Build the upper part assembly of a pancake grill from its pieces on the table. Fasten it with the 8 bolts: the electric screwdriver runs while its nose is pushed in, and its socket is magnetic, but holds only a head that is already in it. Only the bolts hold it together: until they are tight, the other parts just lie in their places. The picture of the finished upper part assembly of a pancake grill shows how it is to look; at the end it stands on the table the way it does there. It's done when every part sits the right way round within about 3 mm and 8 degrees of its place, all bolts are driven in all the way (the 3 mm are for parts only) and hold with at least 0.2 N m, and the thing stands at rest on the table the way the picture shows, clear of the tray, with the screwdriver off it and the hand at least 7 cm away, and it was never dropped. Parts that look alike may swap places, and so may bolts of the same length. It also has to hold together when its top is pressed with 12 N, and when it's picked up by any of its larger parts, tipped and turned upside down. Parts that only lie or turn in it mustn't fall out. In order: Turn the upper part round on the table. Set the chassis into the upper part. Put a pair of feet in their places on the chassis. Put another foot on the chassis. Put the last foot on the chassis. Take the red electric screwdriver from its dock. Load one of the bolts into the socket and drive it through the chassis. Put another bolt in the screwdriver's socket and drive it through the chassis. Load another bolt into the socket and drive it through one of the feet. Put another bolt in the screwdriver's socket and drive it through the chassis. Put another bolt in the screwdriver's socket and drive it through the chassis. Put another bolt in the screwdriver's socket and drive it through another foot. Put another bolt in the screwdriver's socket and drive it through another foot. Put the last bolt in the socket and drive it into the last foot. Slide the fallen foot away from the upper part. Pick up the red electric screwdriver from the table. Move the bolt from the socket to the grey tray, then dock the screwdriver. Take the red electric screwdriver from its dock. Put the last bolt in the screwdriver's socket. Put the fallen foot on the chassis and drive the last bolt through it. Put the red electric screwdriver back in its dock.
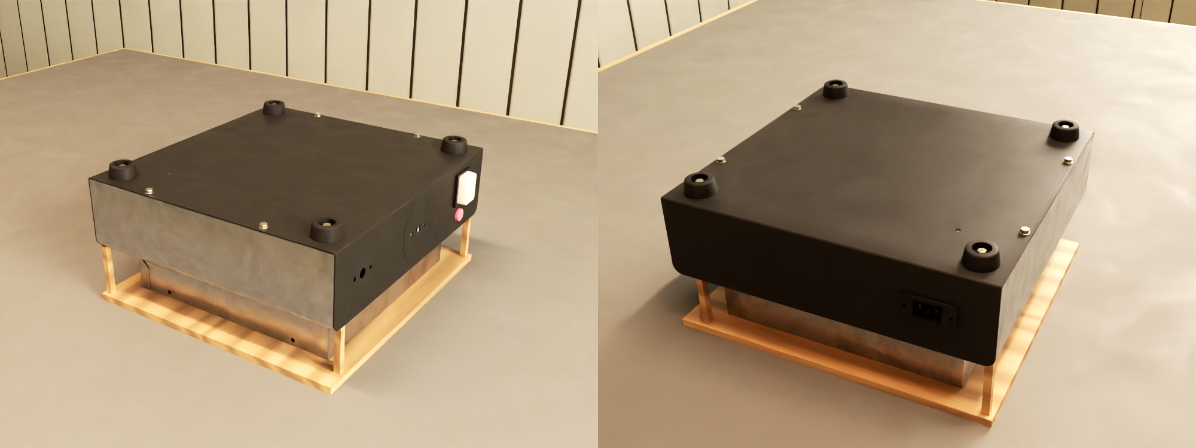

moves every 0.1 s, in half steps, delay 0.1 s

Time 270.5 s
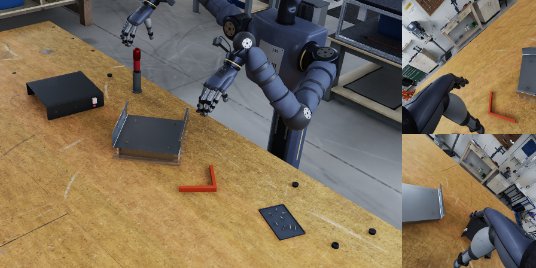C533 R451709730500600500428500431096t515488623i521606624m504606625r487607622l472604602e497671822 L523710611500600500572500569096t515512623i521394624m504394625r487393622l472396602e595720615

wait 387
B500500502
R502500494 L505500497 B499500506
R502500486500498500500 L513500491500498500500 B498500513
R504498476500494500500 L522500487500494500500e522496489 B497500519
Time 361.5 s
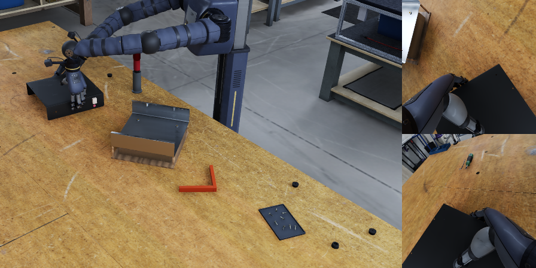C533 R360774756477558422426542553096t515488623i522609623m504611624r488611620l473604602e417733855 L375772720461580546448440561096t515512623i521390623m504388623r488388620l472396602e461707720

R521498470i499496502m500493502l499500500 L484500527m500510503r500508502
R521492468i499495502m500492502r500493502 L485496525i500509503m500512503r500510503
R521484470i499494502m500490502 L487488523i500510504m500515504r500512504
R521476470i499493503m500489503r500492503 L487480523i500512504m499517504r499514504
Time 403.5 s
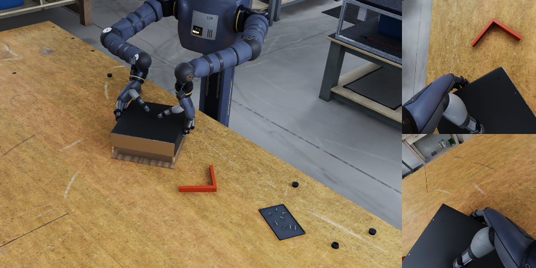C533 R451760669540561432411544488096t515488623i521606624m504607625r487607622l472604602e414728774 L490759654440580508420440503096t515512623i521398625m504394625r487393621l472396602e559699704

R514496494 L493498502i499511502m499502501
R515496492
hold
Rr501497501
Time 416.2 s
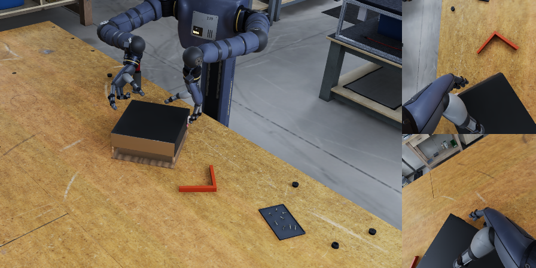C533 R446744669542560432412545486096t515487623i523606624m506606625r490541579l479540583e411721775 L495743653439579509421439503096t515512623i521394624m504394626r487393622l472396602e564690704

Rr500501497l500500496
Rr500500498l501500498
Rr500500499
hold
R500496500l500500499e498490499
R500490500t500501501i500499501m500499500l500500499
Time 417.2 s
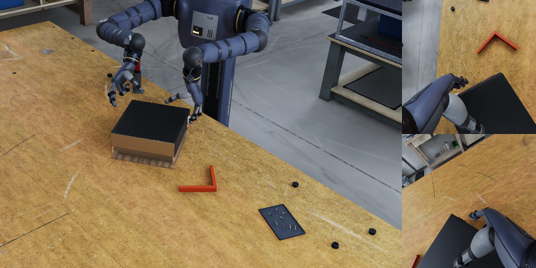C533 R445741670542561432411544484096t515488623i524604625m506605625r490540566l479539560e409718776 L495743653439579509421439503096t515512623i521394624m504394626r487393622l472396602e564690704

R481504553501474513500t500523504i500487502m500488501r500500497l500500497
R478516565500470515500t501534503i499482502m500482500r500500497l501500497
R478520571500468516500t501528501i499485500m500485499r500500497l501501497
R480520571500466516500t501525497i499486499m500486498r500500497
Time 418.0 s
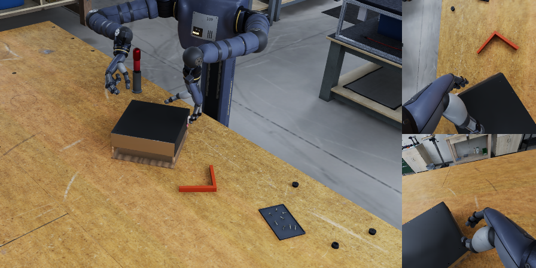C533 R438746698552571452418525448031t517531624i523575625m506578624r490540561l479540555e393719803 L495743653439579509421439503096t515512623i521394624m504394626r487393622l472396602e563691704

R477522570500466516500t499489500i500506500m500505500r500500502l500500502
R478522571500468516500t500499500i500499500m500498500r500500502
R478522571500468516500e488480580
R480522571500468516500t500503500m500498500
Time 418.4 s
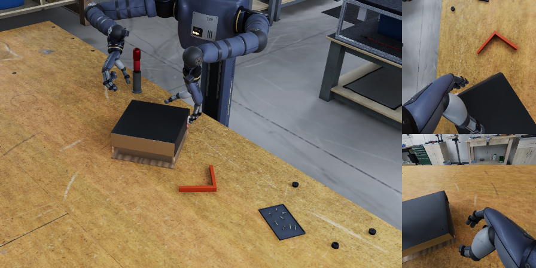C533 R433751713553577465431515429051t515514624i523580625m506581625r490540565l479539559e388717820 L495743653439579509421439503096t515512623i521394624m504394626r487393622l472396602e563691704

R480522571499466518500t500503500
R479522569502466517500t501511499i500495500m500496499r500500499l500500499
R479522569502468517500t501519497i499491499m500491498r500500497l500500497
R481522569500468516500t502529492i499485497m500485496
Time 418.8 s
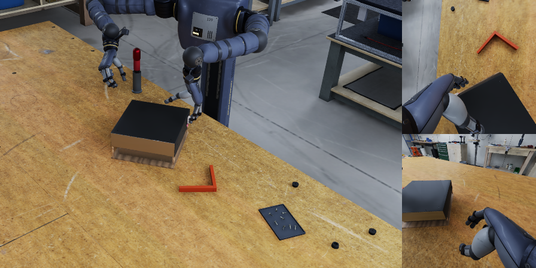C533 R428756729549584477449507414044t515519624i524577625m506578625r490540565l479540559e388713837 L495743653439579509421439503096t515512623i521394624m504394626r487393622l472396602e563691704

R485522570500466516500t499494501i500501500m500500501r500500499l501500500
R482522572500466516500r500500502l500499503
R482520572499466518500e515472560
R483520570499468518500l500500502
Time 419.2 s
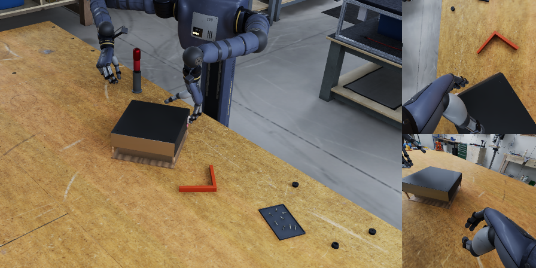C533 R424761745542590488470502404030t515527623i523572625m506572625r491540564l479539558e390709851 L495743653439579509421439503096t515512623i521394624m504394626r487393622l472396602e563691704

R482522572500468516500r499500502
R481526576502466517500
R482524574502466517500r500500501
R482522572500466516500
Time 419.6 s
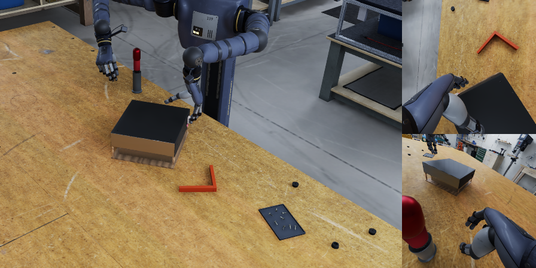C533 R420766761532595497494499400040t515520624i523575625m506574625r490540566l479539560e394703864 L495743653439579509421439503096t515512623i521394624m504394626r487393622l472396602e564690704

R482520572499466518500
R482522572499468518500
R480522573500468516500
R477522575502466517500
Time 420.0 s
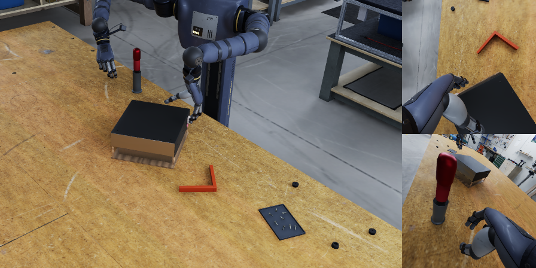C533 R415771777520598503518499402040t515519624i523575625m506574625r490540566l479539560e399698873 L495743653439579509421439503096t515512623i521394624m504394626r487393622l472396602e564690704

R477522575501466519500
R482522572500466516500
R484520566500470515500
R486518558500474515500
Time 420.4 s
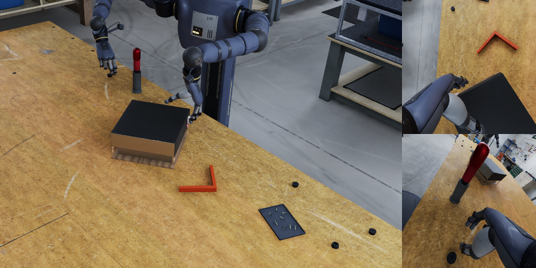C533 R410776793506600506542503409040t515519624i523575625m506574625r490540566l479539560e405694881 L495743653439579509421439503096t515512623i521394624m504394626r487393622l472396602e564690704

R490516545501480511500
R492510529500486506500
R496506515501492504500
R498502506
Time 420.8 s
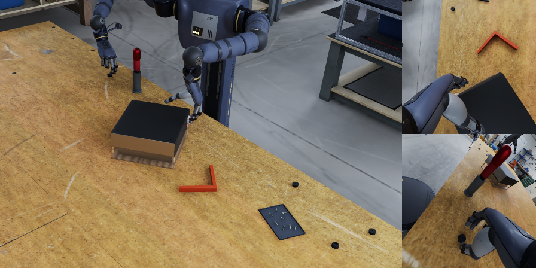C533 R407779802497600506555506417040t515519624i523575625m506574625r490540566l479539560e409692885 L495743653439579509421439503096t515512623i521394624m504394626r487393622l472396602e564690704

hold
hold
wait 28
Li501500500r500511501l500502501
Li502500500m501500500r501542495l501522507
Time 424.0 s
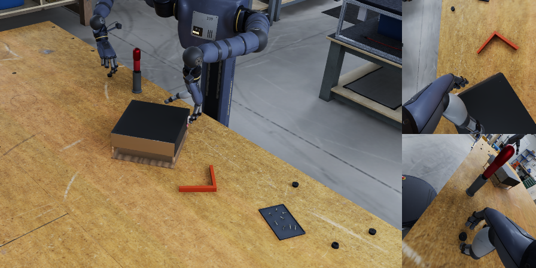C533 R407779803496600506556507417040t515519624i523575625m506574625r490540566l479539560e409692886 L495743653439579509421439503096t515512623i521394624m504394626r487393622l472396602e564690704

Li503500500m502500500r502563467l506553496
Lr502551448l507562469
Lr501524453l504540453
Lr501503476l501512465
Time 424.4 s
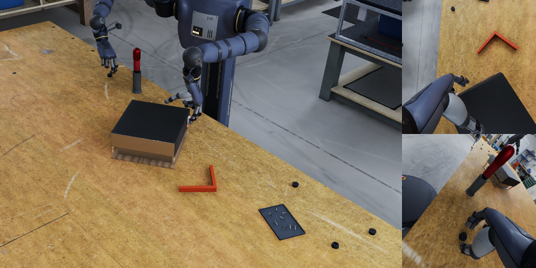C533 R407779803496600506556507417040t515519624i523575625m506574625r490540566l479539560e409692886 L495743653439579509421439503096t515512623i524394624m506394626r489460581l478458587e564690704

Ll500499484
Lr501500498l501500496
Lr500500499l501500498
R500502500 Lr500500499l501500498
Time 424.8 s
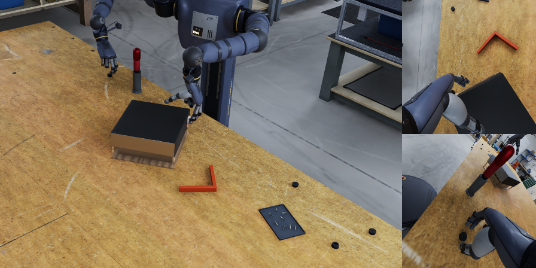C533 R407779803496600506556507417040t515519624i523575625m506574625r490540566l479539560e409692886 L495743653439579509421439503096t515512623i524394624m506394626r490460567l479462562e564690704

R498506499
R496510499
R496516499
R498520499
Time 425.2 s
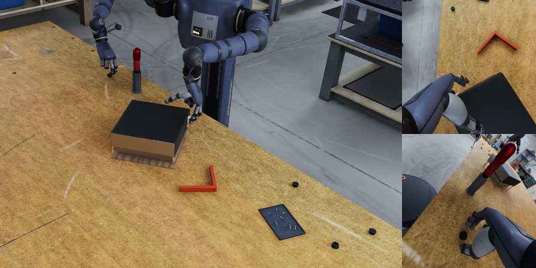C533 R407781803496600506556507417040t515519624i523575625m506574625r490540566l479539560e409692885 L495743653439579509421439503096t515512623i524394624m506394626r490460566l479461560e564690704

R498520499
R496518501
R498514499
R500510500
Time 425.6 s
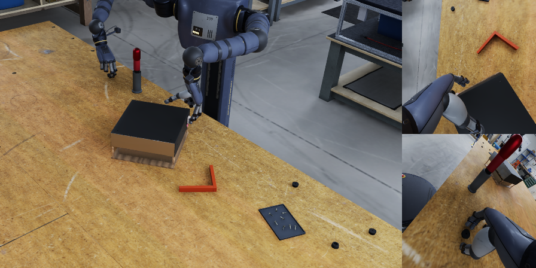C533 R406785803496600506556507417040t515519624i523575625m506574625r490540566l479539560e407693883 L495743653439579509421439503096t515512623i524394624m506394626r490460566l479461560e564690704

R500506500
R500506500
hold
Ri501501501
Rm500502501
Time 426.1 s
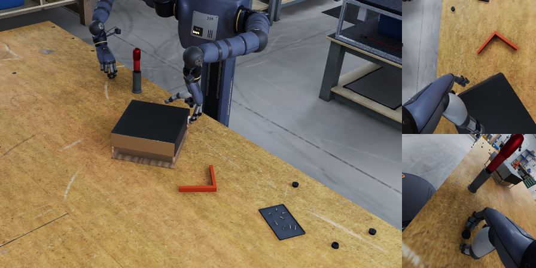C533 R406786803497600506556507417039t515519624i523573625m506573625r490540566l479539560e407694883 L495743653439579509421439503096t515512623i524394624m506394626r490460566l479461560e564690704

hold
Rm500502501 L500500500
hold
Ri500503501m500503501
R499504502
R499502502
R499502502i501503500
Rm500502500
Rt500503500i500497500m500498500
Rt500511500i500488500m500488500
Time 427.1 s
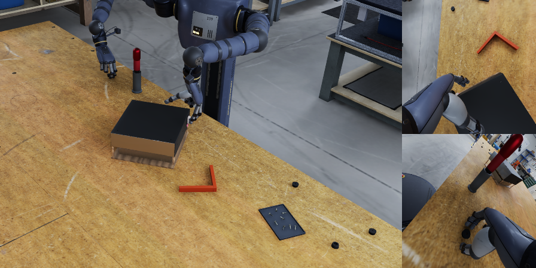C533 R406786803497600506556507417040t515519624i524575626m506575625r490540566l479539560e407694883 L496743653439579509421439503096t515512623i524394624m506394626r490460566l479461560e564690704

Rt500512500i500487500
R499502502t500512500i500485499m500487499
Rt500504500i499492500m500494500
Rt500501499i499497499m500499499
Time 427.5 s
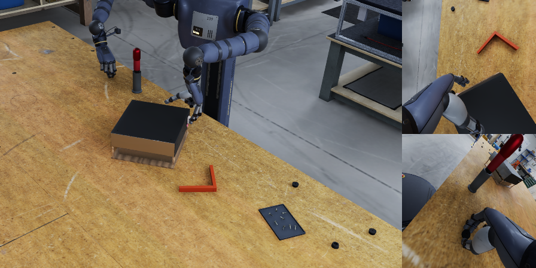C533 R406786803497600506556507417018t515530625i525563626m506563626r490540566l479539560e407694883 L496743653439579509421439503096t515512623i524394624m506394626r490460566l479461560e564690704

Rt501506497i499497498m500498498r500500499l500500499
Rt502511497i499495498m500497498r500500497l500500497
Rl501500497
Rm500496499r500500497
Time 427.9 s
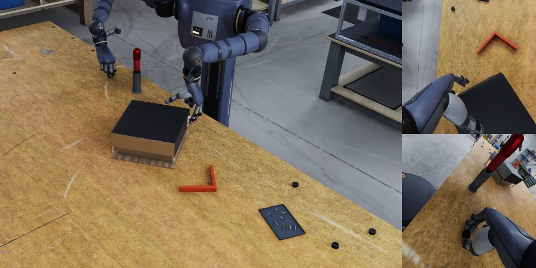C533 R406786803496600506556507417017t515530624i524562626m506562625r490540564l479539558e407694883 L495743653439579509421439503096t515512623i524394624m506394626r490460566l479461560e564690704

R500500500i499494498r500500497l501501497
R500492500t501509497r500500497
R500480500r500500497l500500498
R500474500t501510497r500500497l500500498
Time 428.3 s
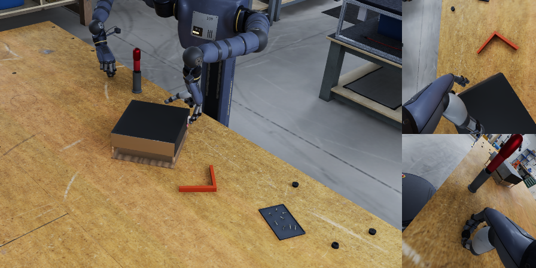C533 R406785803496600506556507417017t515530624i524562625m506562625r491540561l479540555e407694883 L495743653439579509421439503096t515512623i524394624m506394626r490460566l479461560e564690704

R502474501i499495499l500500498e511502513
R502484501r500501498l500501498
R500494500l500501498
Rr499501499
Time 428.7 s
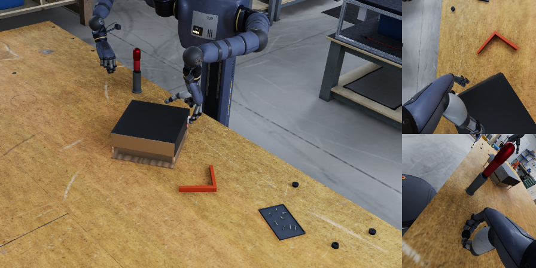C533 R406780803496600506556507417017t515530624i524562626m506562625r491540558l479540552e409693886 L495743653439579509421439503096t515512623i524394624m506394626r490460566l479461560e564690704

Rr499501499l500501499
hold
Rr500501499
Rr500501499
hold
Rr500502499
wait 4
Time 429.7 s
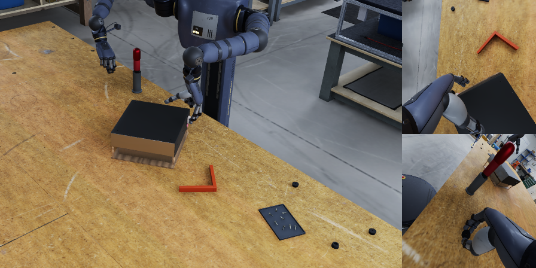C533 R406780803496600506556507417017t515530624i524562626m506562625r490543556l478542551e409693885 L495743653439579509421439503096t515512623i524394624m506394626r490460566l479461560e564690704

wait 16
Rt500509498
hold
hold
R500498500 L500498500
R502494492499502496500t501510497 L500492500
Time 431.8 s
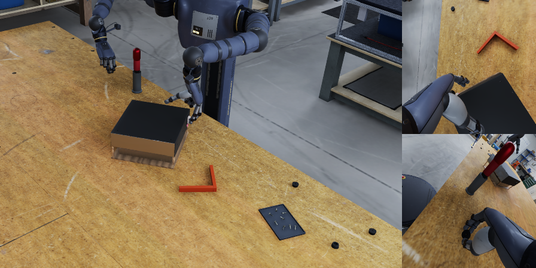C533 R406780803496600506556507417017t514530624i524562626m506562625r490543556l478542551e409693885 L495743653439579509421439503096t515512623i524394624m506394626r490460566l479461560e564690704

R505488483500506492500 L499486502t500499501i500502501m500501500
R508480471502510486500 L493480509501502504500
R509474459501514482500 L489478516504502509500t500494501i500507501m500504499
R511468445501518475500t502509498 L482480528508502515500t500495501m500504500
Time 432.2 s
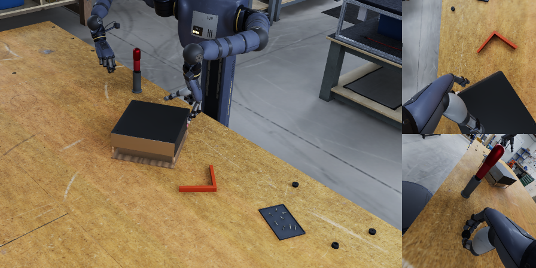C533 R407777798504600507552504414017t514530624i524562626m506562625r490543556l478542551e407694884 L494740654437577510422437503096t515511623i524396625m506395625r490460566l479461560e564689704

R515464440502522471500 L472484540511504522500t500491501i500508500m500508500
R517460436500522471500 L461494550511506528500t500491501
R519460437500522471500 L460502555514506533500t500491500i500508500m500508500
R519460437500522469500 L459504559515508535500i500510500m500512500
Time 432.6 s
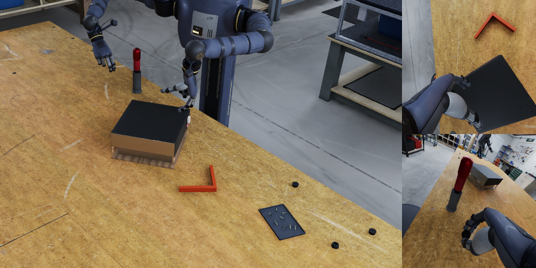C533 R412769785526597505538495407017t515530624i524562626m506562625r490543556l478542551e402697878 L487737663426565517434425500081t515500626i524405625m506403625r490460566l479461560e569690703

R519460437500522469500i499495498 L458504561515508535500t500496498m500512500
R519462437502522471500 L458504561516508533500t500491500i500511500m500512500e530530498
R517462436502522471500e482516468 L458504563516506533500t500488500m500512500
R519462437500522469500 L454504562515506535500t500488500i500505500m500505500e519540499
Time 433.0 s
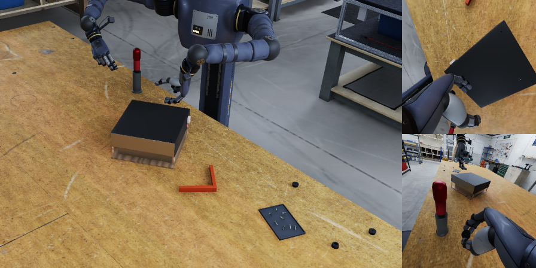C533 R417760771547588500520490403017t515530624i524562625m506562625r490543556l478542551e397700871 L477736677413542527455411494059t515492625i524418625m506418625r490460566l479461560e576697703

R519464439500524469500e485520471 L454508560515508535500t500491500i500505500m501505500
R519460437500524471500 L454502560513508535500t500497500i500505500m501503500
R521464439500522471500 L458508561514506533500t500502500i500501500m500501500
R518460441500522471500 L456504561515506535500t501493499i500504500m500504499r500500499l500499499e501546504
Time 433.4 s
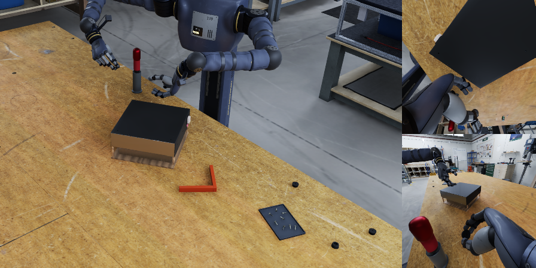C533 R422752757565576491501488401017t515530624i524562625m506562625r490543556l478542551e394703864 L467737690407516535478403486043t515482625i524424625m507424625r490460566l479461560e579707703

R518460441502522469500e488510470 L454508562515508535500t501484497i499508499m499508498r500500497l500500497
R519462439502522469500 L452508561513508535500t502478495i499511498m500511497l501500497
R520466435500522471500 L451510563514506533500t500504501i500498500m500498501r500500501l500500501
R519464437500524471500 L451508563516506533500l500500502
